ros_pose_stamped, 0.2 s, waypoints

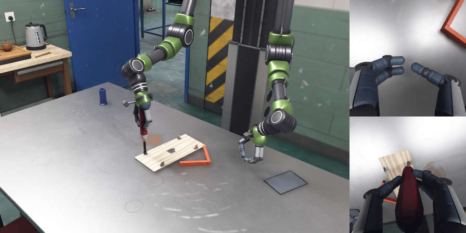R 583 -97 167, -2 1 -100, -26 -97 0, 19, tips 0 -18 145, 12 18 146, -12 17 145. L 373 280 62, 29 -20 -93, -33 -94 10, 12, tips 0 15 130, 12 -14 131, -12 -14 131. Base. Camera 1408 800 836, -67 -59 -46, -67 75 2
right_pose: {position: {x: 0.5832, y: -0.0974, z: 0.1667}, orientation: {x: -0.991, y: 0.131, z: 0.008, w: 0.003}}
right_gripper: {position: 0.0188}
right_thumb: {thumb_x: 0.0000, thumb_y: -0.0183, thumb_z: 0.1445}
right_index: {index_x: 0.0115, index_y: 0.0181, index_z: 0.1460}
right_middle: {middle_x: -0.0115, middle_y: 0.0171, middle_z: 0.1453}
left_pose: {position: {x: 0.3731, y: 0.2803, z: 0.0618}, orientation: {x: 0.971, y: -0.158, z: 0.164, w: 0.077}}
left_gripper: {position: 0.0117}
left_thumb: {thumb_x: 0.0000, thumb_y: 0.0150, thumb_z: 0.1296}
left_index: {index_x: 0.0115, index_y: -0.0140, index_z: 0.1308}
left_middle: {middle_x: -0.0115, middle_y: -0.0137, middle_z: 0.1307}
base: {forward: 0.0000, left: 0.0000, turn_left: 0.000}

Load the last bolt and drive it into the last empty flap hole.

right_pose: {position: {x: 0.5809, y: -0.0976, z: 0.1666}, orientation: {x: -0.991, y: 0.134, z: 0.013, w: 0.007}}
right_gripper: {position: 0.0045}
right_thumb: {thumb_x: 0.0000, thumb_y: 0.0010, thumb_z: 0.1361}
right_index: {index_x: 0.0115, index_y: 0.0012, index_z: 0.1398}
right_middle: {middle_x: -0.0115, middle_y: 0.0004, middle_z: 0.1384}
left_pose: {position: {x: 0.3728, y: 0.2799, z: 0.0619}, orientation: {x: 0.970, y: -0.163, z: 0.161, w: 0.078}}
left_gripper: {position: 0.0108}
left_thumb: {thumb_x: 0.0000, thumb_y: 0.0152, thumb_z: 0.1298}
left_index: {index_x: 0.0115, index_y: -0.0141, index_z: 0.1307}
left_middle: {middle_x: -0.0115, middle_y: -0.0131, middle_z: 0.1307}
base: {forward: -0.0001, left: -0.0003, turn_left: 0.000}
